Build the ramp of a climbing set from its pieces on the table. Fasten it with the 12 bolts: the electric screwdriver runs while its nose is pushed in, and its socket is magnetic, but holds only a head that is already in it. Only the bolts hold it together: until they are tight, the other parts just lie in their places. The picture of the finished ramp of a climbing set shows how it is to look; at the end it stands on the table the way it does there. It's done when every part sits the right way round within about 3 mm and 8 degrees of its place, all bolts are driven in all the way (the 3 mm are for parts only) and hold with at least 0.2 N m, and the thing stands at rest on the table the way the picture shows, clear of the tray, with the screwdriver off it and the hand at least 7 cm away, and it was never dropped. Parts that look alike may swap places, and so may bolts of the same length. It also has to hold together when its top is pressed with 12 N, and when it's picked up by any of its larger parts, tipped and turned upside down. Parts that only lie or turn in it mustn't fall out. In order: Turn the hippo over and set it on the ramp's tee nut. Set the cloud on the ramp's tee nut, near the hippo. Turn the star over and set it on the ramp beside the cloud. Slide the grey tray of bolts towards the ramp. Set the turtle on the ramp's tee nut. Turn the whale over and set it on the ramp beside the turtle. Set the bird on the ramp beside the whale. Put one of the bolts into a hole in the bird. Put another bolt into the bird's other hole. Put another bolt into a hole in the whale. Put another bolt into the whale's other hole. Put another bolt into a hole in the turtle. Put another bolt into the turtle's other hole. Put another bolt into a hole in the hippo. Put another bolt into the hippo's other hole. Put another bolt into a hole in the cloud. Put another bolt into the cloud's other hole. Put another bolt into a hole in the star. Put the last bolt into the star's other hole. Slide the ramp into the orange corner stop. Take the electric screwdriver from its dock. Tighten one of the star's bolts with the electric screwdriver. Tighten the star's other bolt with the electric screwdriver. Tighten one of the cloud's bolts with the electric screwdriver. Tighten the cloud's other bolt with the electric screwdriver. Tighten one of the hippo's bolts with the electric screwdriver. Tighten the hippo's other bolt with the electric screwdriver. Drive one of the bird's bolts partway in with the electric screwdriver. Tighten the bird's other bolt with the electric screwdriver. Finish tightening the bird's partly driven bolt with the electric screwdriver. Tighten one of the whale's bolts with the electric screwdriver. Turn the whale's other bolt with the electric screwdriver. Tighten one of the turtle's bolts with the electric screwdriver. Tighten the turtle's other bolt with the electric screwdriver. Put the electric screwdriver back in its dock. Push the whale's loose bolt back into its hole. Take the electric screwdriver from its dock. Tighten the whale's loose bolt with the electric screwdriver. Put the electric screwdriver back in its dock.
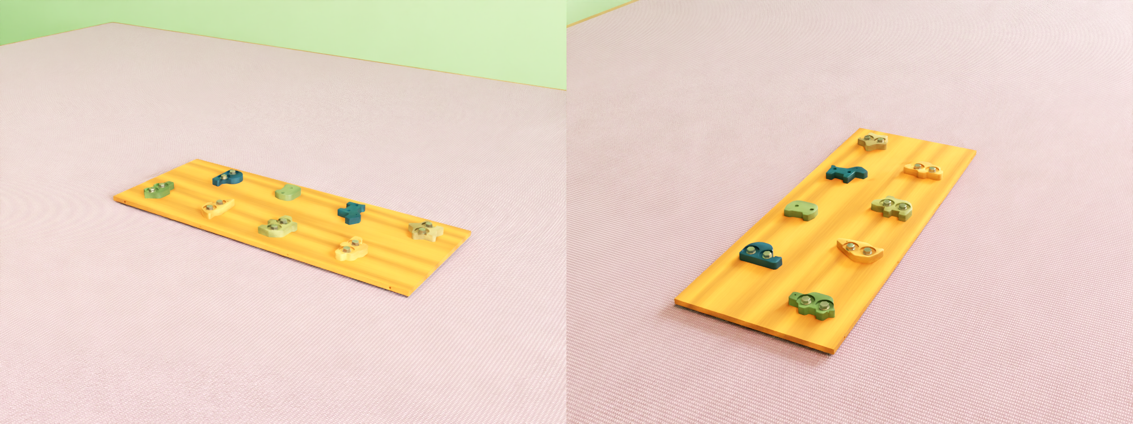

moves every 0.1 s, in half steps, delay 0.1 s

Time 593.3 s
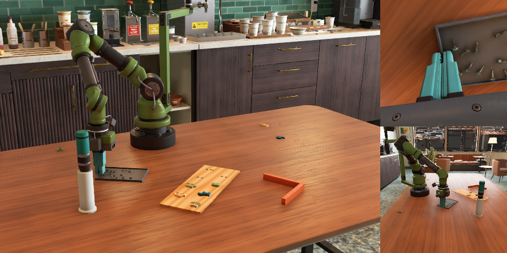C518 R430651602499600501600501490002e406549659

R546498487500492500500
R539498488500494500500
R534498490500494500500
R529498490
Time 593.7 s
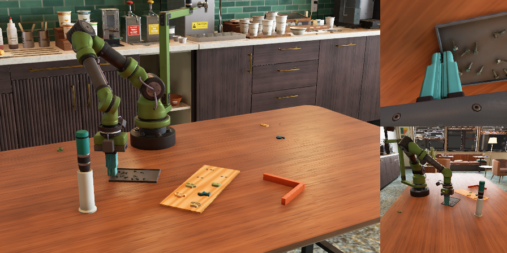C518 R440652599499600501600501495003e409549653

R523498494501496498500
R516498495
R511498496
R508498497500498500500
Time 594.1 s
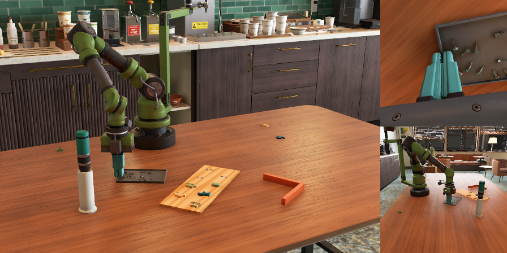C518 R444652598499600501600501497003e410549651

R505498498
R503504499498498499515
R503502499499498497507
hold
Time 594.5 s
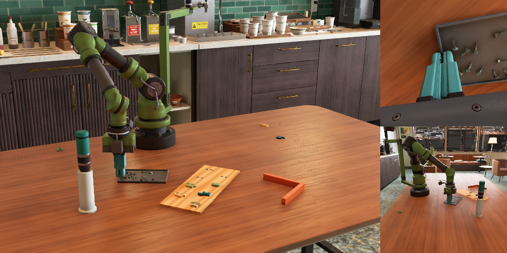C518 R444652597499600500600501498003e410549651

hold
R503502499500500500500
hold
hold
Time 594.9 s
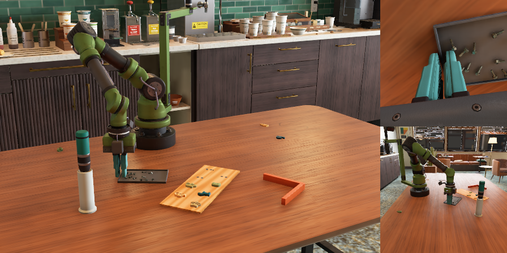C518 R445652597500600501600500498009e410549650

hold
hold
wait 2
Re546460494
hold
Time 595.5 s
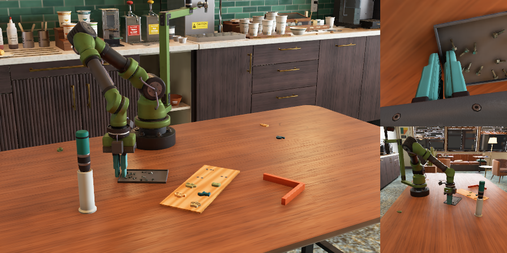C518 R445652597500600501600500498009e414546649

R498500499
hold
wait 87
R500498500
R502494501
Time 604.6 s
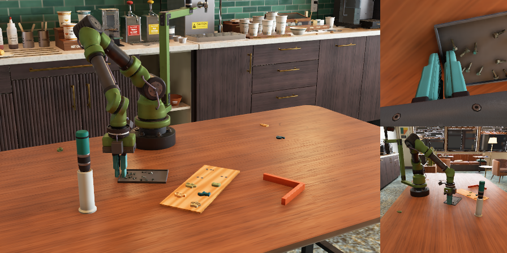C518 R445652597500600501600500498009e415544649

R497486501500498500500
R492480503500494500500
R481476506500488500540
R465474512500478500540
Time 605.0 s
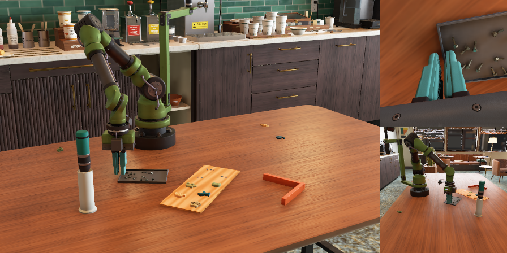C518 R443648598500600500600500501009e416542653

R449474517500468500540
R435480523500458500540
R422486531500452500540
R413490535502448501527
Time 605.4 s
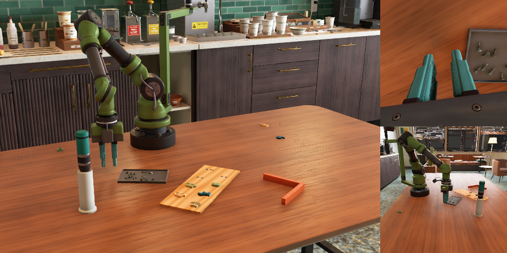C518 R431643602500600500596500528038e412541665

R411494540502448501500
R414496547500448500500
R418496553500448500500
R420496558502450501500
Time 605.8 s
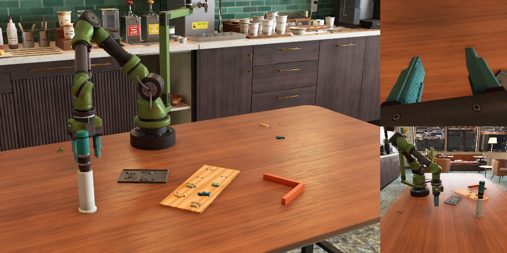C518 R412642612500600500578500562057e409543680

R425498565502450501500
R430500573500448500500
R435502577500448500500
R440502580499446502500
